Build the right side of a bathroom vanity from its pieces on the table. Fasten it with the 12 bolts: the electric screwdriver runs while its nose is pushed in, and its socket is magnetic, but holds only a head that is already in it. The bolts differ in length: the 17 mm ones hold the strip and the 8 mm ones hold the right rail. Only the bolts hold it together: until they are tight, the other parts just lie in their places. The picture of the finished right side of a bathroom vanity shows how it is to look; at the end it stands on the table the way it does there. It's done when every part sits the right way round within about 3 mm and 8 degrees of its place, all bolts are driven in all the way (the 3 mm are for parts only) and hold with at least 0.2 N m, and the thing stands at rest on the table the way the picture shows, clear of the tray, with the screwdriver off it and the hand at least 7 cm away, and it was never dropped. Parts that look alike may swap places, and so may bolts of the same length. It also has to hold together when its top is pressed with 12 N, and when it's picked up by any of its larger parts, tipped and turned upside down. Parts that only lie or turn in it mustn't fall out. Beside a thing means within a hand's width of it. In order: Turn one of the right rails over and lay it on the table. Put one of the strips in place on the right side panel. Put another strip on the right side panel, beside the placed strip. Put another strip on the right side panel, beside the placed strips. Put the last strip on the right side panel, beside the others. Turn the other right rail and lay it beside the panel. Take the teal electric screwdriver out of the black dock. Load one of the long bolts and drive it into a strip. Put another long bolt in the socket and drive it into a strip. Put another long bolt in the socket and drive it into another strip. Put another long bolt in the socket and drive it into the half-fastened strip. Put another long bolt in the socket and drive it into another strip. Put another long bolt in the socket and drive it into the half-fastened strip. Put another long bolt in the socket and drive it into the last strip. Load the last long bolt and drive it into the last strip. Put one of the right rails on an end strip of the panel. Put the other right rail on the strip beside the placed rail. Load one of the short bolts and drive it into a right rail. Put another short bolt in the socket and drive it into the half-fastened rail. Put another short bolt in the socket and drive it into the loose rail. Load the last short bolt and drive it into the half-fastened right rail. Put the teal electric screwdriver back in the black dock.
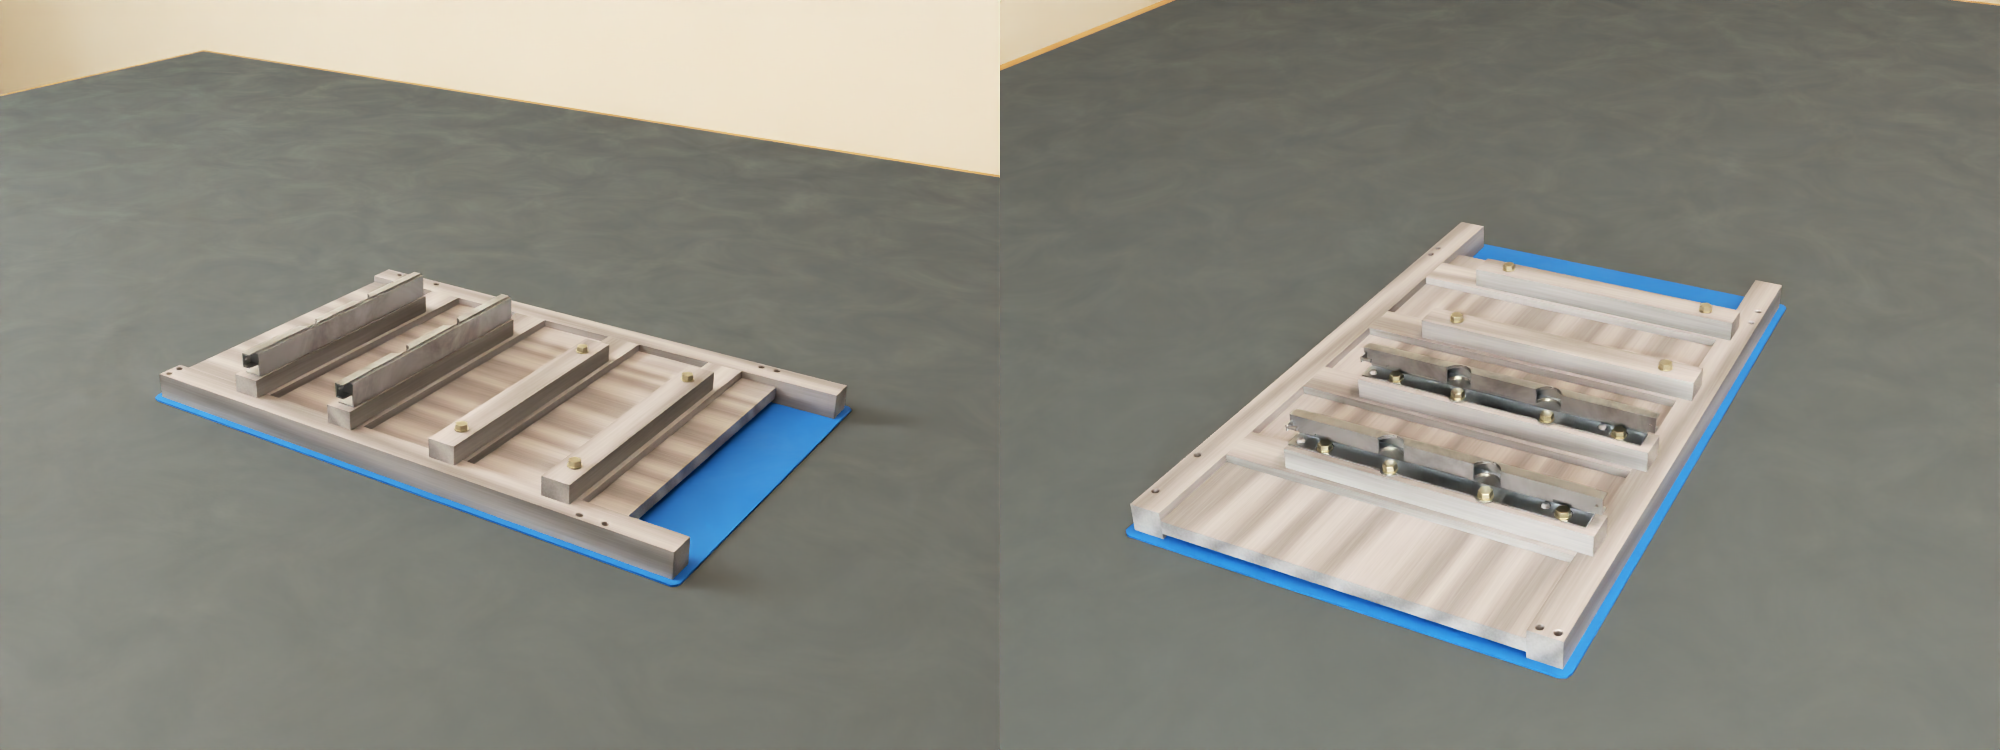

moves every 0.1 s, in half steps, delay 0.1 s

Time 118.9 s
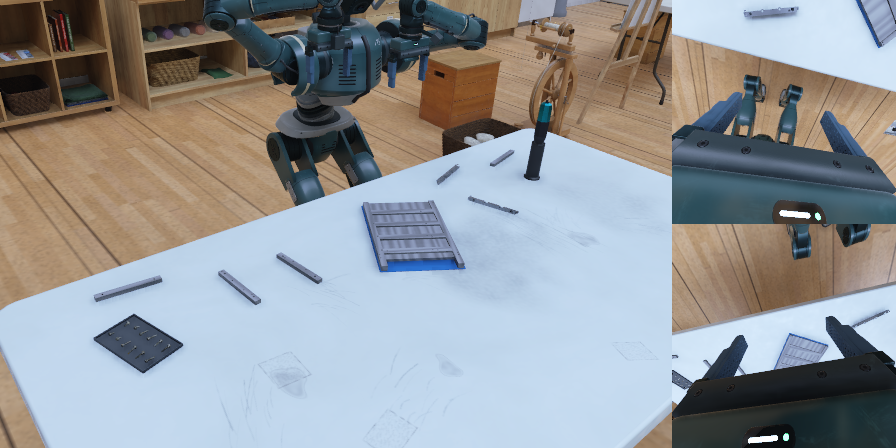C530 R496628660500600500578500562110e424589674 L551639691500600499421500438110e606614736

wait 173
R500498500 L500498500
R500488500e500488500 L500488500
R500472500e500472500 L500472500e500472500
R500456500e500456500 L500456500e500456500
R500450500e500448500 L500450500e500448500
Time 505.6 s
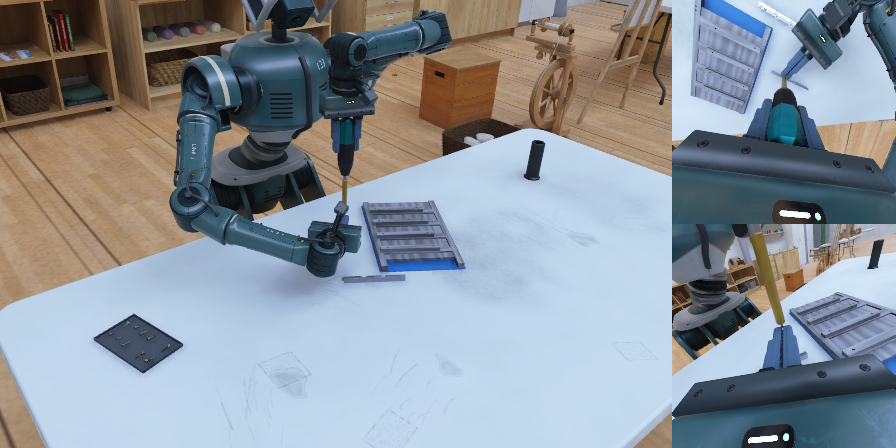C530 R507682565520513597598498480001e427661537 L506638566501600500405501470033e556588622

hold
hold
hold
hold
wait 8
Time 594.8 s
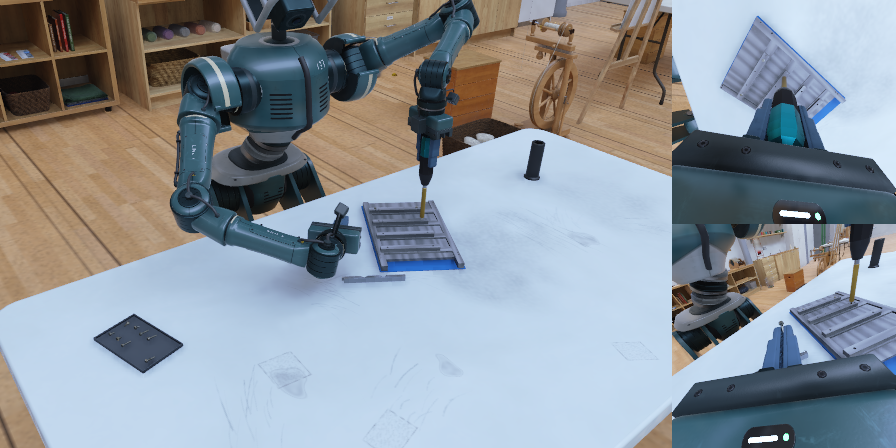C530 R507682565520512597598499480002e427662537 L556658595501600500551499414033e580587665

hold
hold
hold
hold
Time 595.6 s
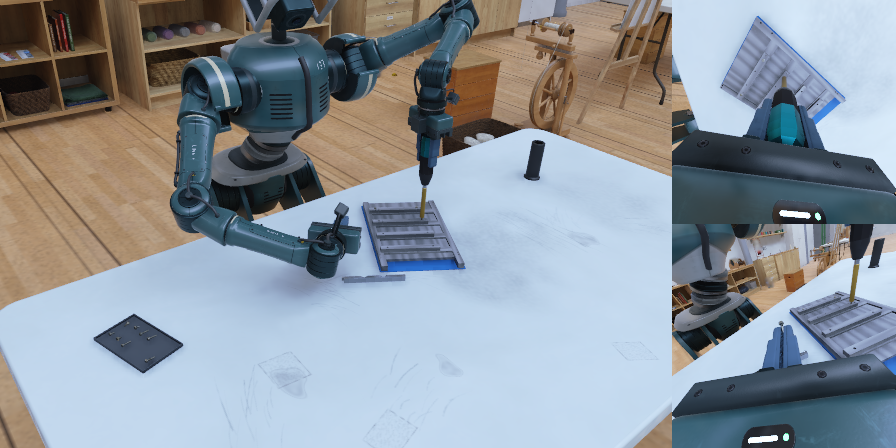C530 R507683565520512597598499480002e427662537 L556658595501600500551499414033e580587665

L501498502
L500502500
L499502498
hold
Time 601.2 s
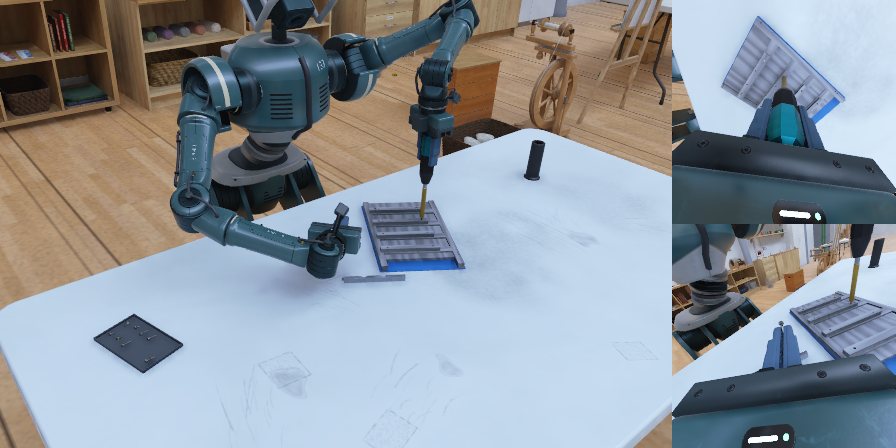C530 R507683565520512597598499480002e427662537 L556658595501600500551499414033e580587665

L500500496
L505500501
L502500503
L495500503
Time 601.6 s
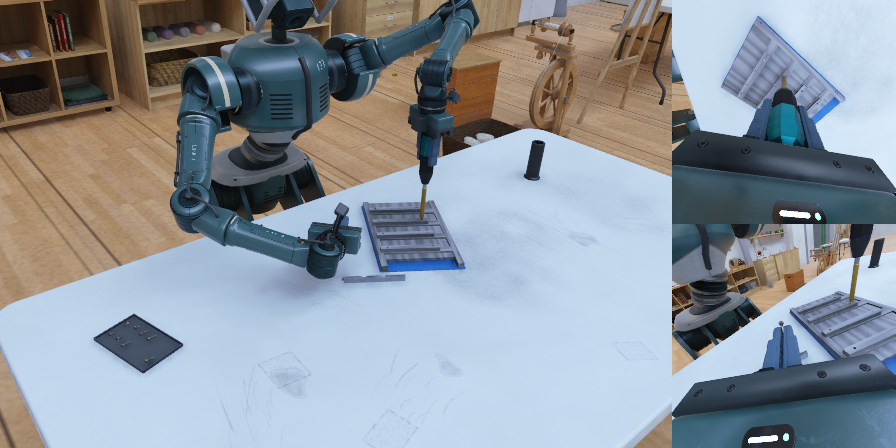C530 R507683565520512597598499480002e427662537 L556658595501600500551500414033e580587665

hold
L501500497
hold
hold
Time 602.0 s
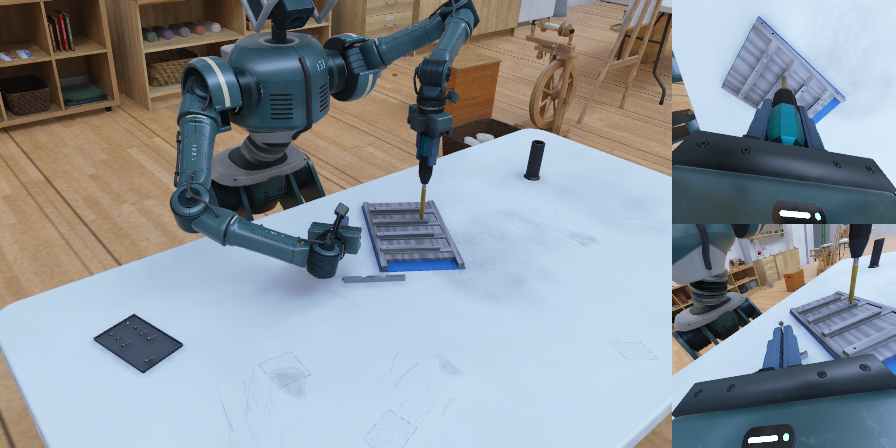C530 R507683565520512597598499480002e427662537 L556658595501600500551499414033e580586665

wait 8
L500502500
L500504500
L500508500
L499510498
L499510498
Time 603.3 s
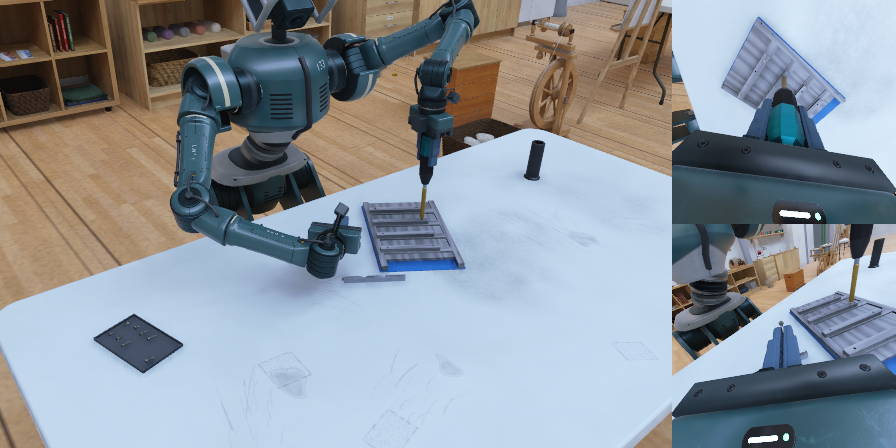C530 R507683565520512597598499480002e427662537 L556658595501600500551500414033e580587665

hold
hold
hold
hold
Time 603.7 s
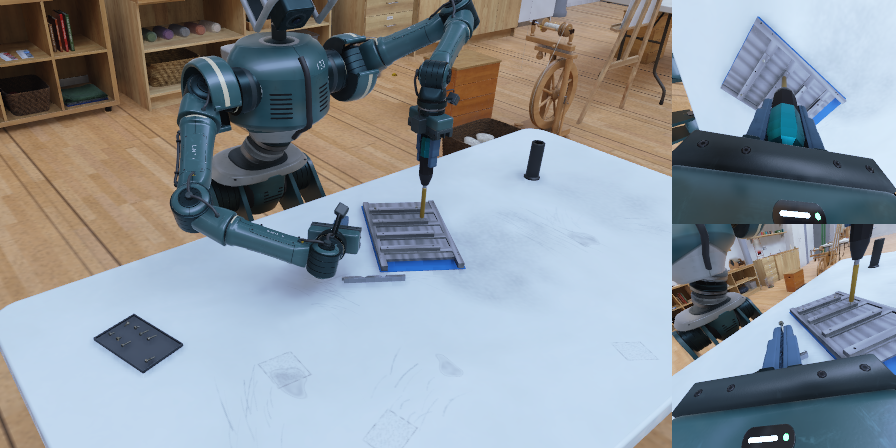C530 R507683565520512597598499480002e427662537 L556659595501600501551500414033e580587664

hold
L500508500
hold
hold
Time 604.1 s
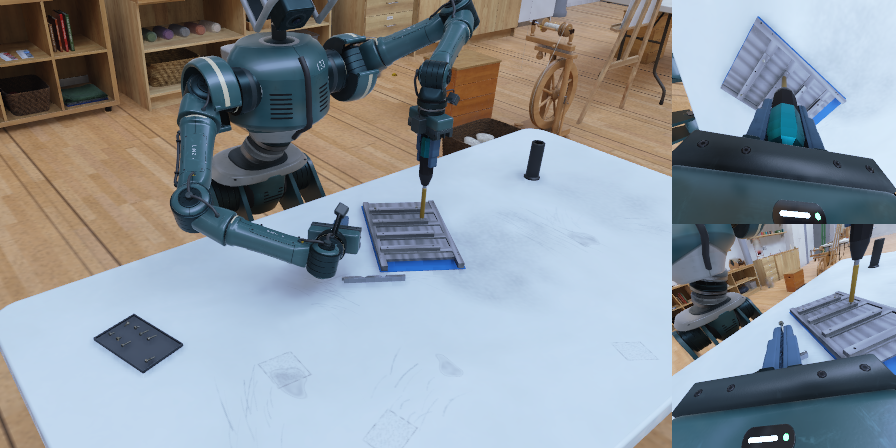C530 R507683565520512597598499480002e427662537 L556659595501600500551500414033e580587664

hold
hold
hold
hold
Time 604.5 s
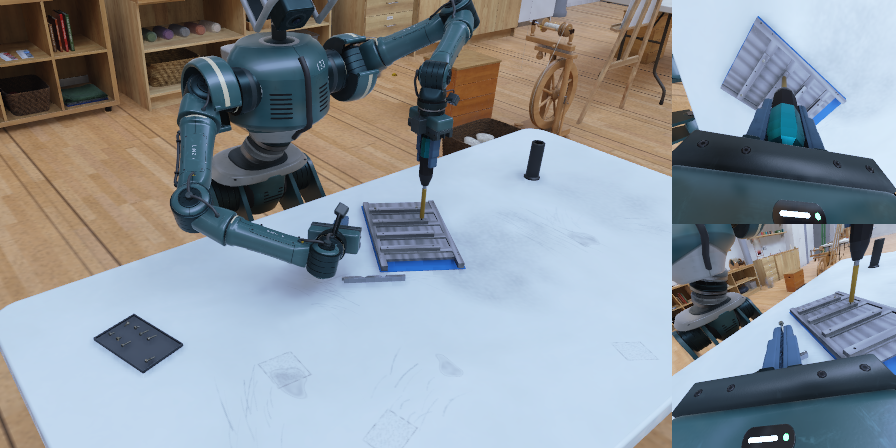C530 R507683565520512597598499480002e427662537 L556659595501600500551500414033e580587665

hold
hold
hold
hold
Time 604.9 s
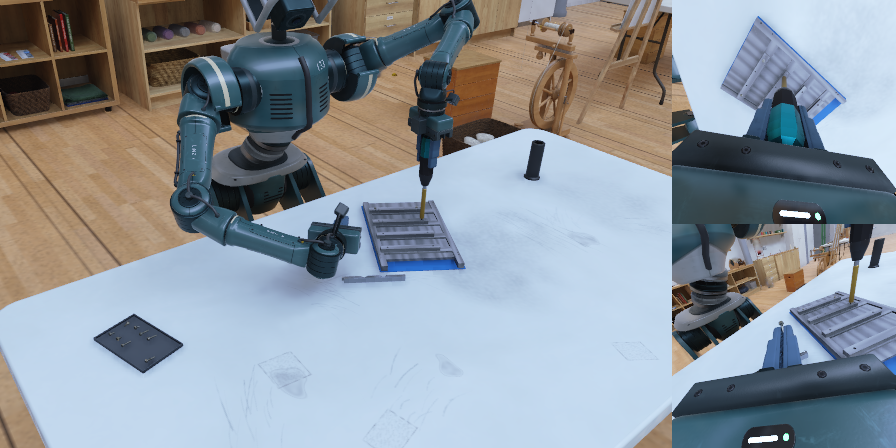C530 R507683565520512597598499480002e427662537 L556659595501600500551500414033e580587665

L500508500
hold
hold
hold
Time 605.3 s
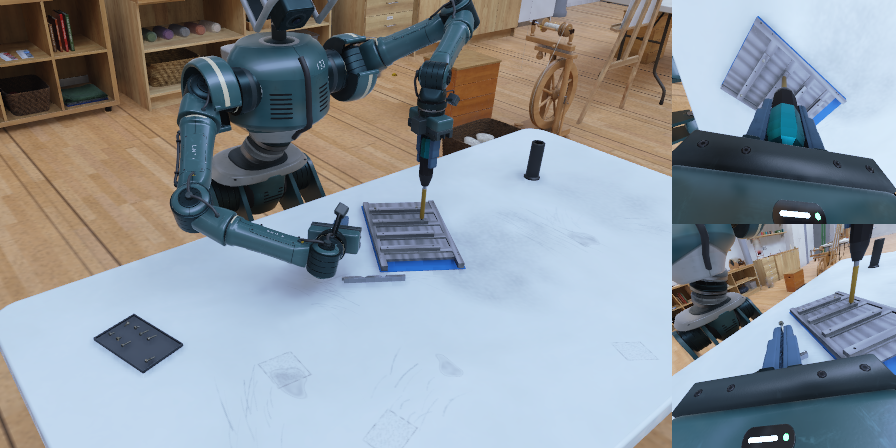C530 R507683565520512597598499480002e427662537 L556659595501600500551500414033e580587665

L499508498
hold
L500508500
hold
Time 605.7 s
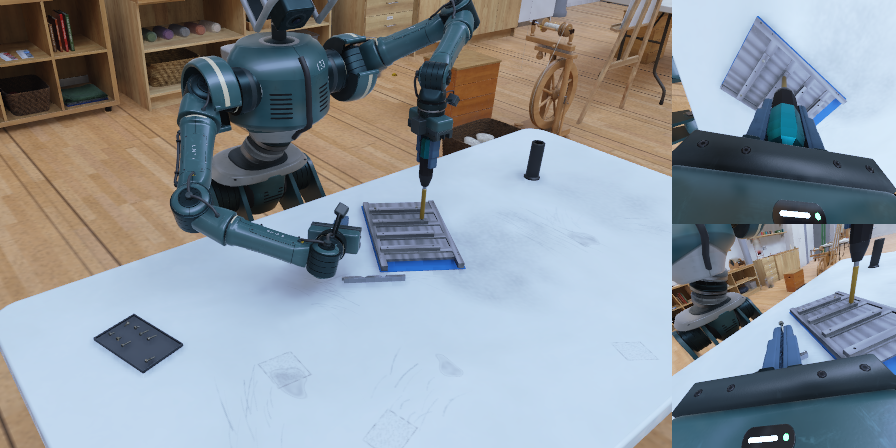C530 R507683565520512597598499480002e427662537 L556659595501600501551500414033e580587664

hold
hold
hold
hold
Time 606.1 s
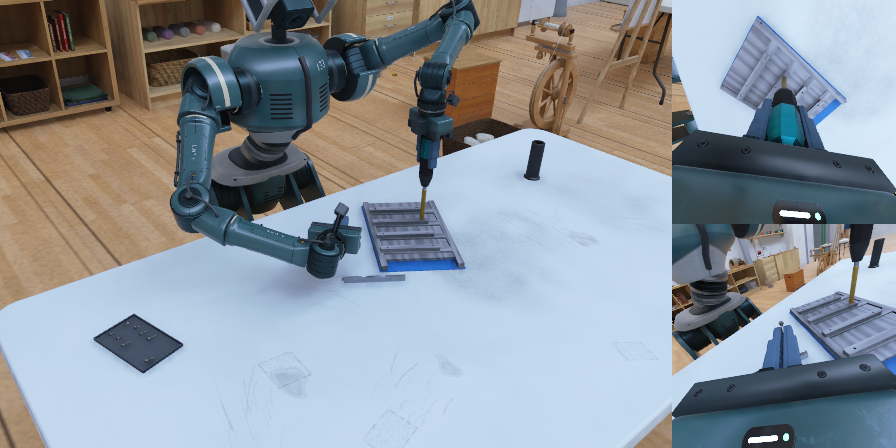C530 R507683565520512597598499480002e427662537 L556659595501600500551500414033e580587664

hold
L498508501
hold
hold
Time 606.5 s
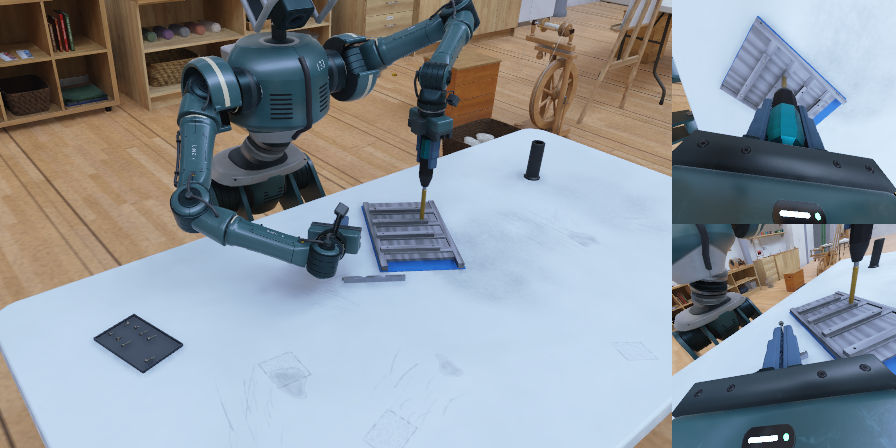C530 R507683565520512597598499480002e427662537 L556660595501600500551500414033e580587665

hold
L499508498
hold
hold
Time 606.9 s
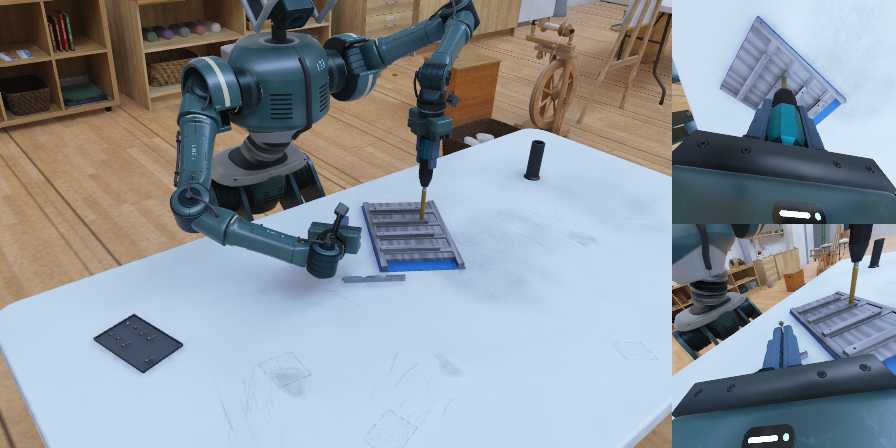C530 R507683565520512597598499480002e427662537 L556660595501600500551499414033e580587664

L500506500
hold
hold
hold
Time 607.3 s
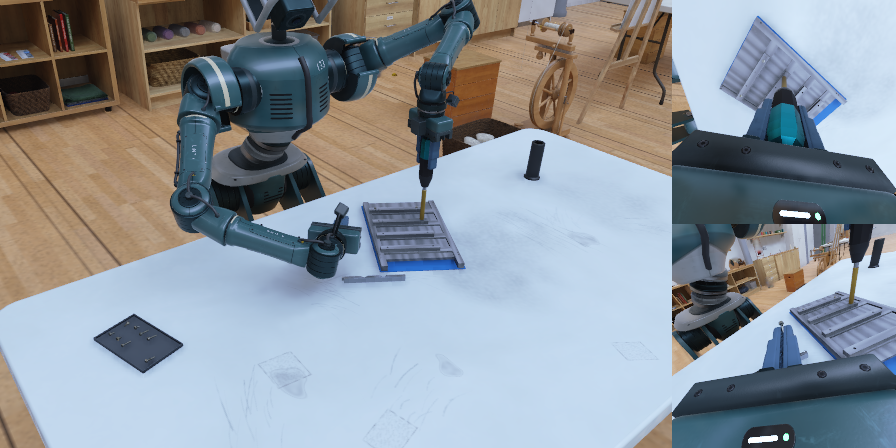C530 R507683565520512597598499480002e427662537 L556660595501600500551500414033e580587664

hold
L500508500
hold
hold
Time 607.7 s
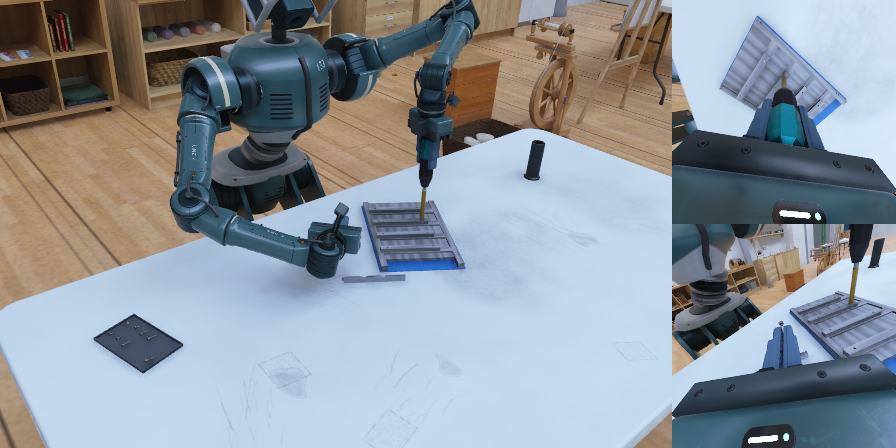C530 R507683565520512597598499480002e427662537 L556660595501600500551500414033e580587664

hold
hold
hold
hold
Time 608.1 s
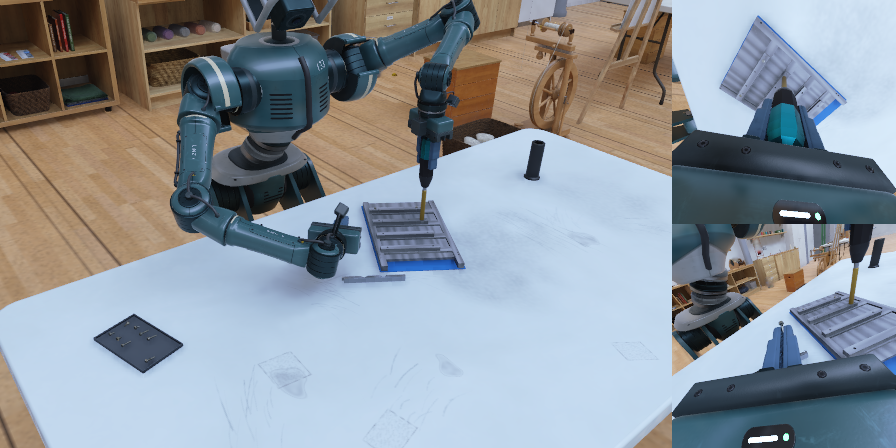C530 R507683565520512597598499480002e427662537 L556660595501600500552500415033e580587664

hold
hold
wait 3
L499504498498504501500
L499500498498510501500
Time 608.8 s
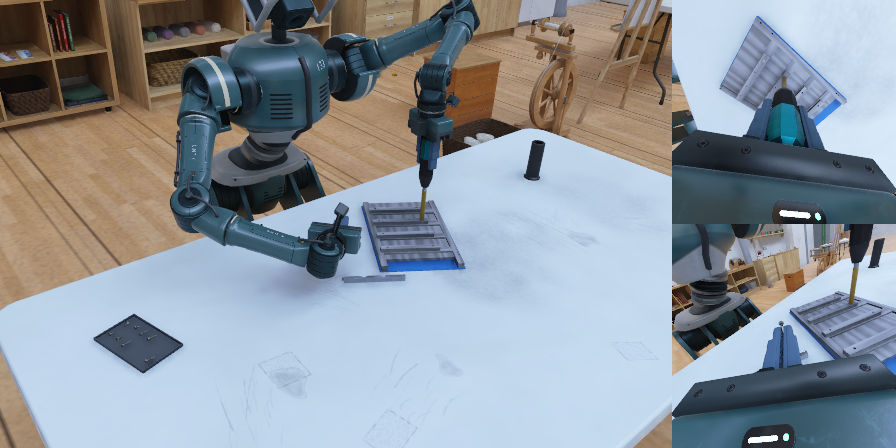C530 R507683565520512597598499480002e427662537 L556660595501600500551500414033e580588665

L499498498e499496503
L500498500
hold
hold
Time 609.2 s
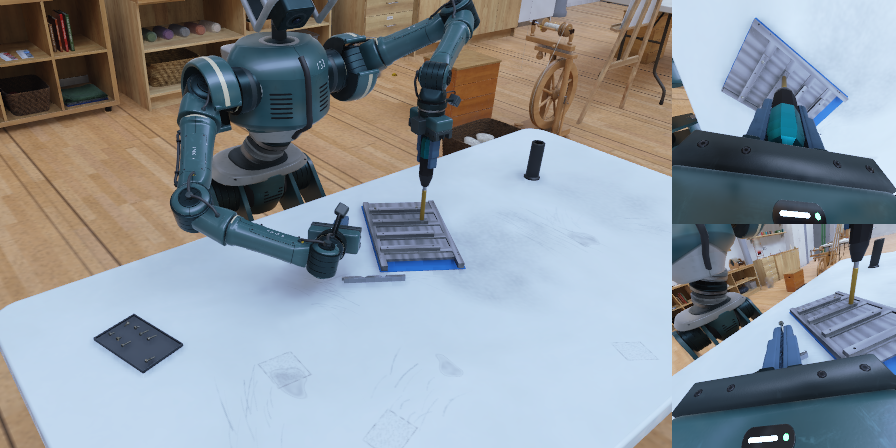C530 R507683565520512597598499480002e427661537 L556659595501600500548500412033e580587665

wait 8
L500498500
hold
L500494500
L500492500
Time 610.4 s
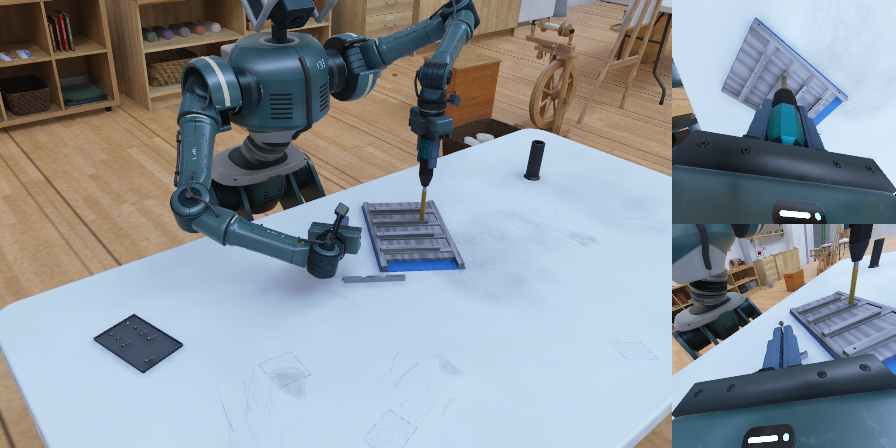C530 R507683565520512597598499480002e427661537 L556659595501600500548499412033e580587665

L500488500
L498486501
L498490501
hold
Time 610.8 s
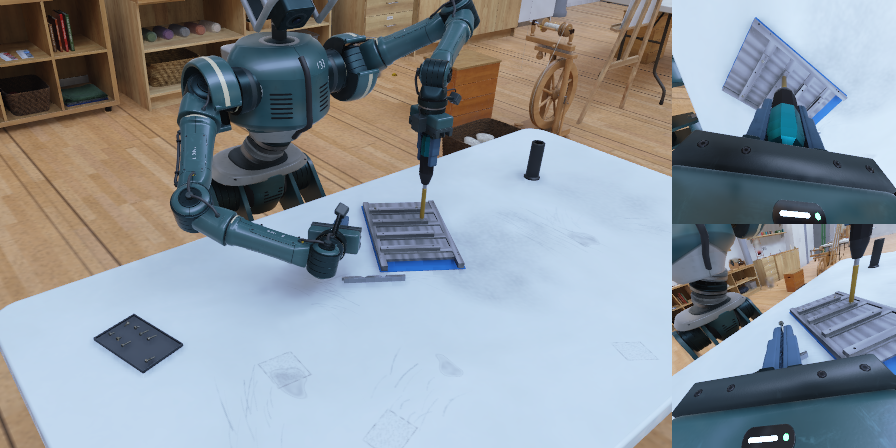C530 R507683565520512597598499480002e427661537 L556658595501600499548499412033e580587666

hold
hold
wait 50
L500490500
L502478499
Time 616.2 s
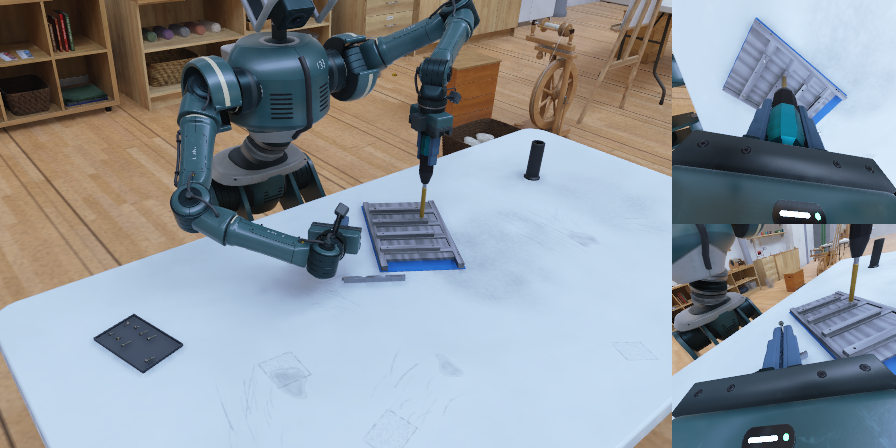C530 R507683565520512597598499480002e427661537 L556657595501600500548499412033e580586666

L495468496
L488462491
L466460478
L441460463500498500500e469466453
